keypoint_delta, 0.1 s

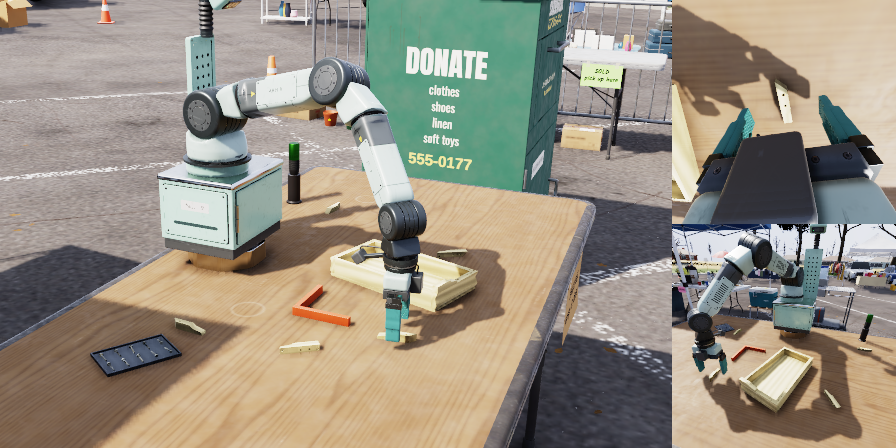R 138 734 1456, 0 100 0, -25 0 -97, 94. Camera 770, 1 34 94, 100 -2 0

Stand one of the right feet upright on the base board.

R500501500490500461510500539
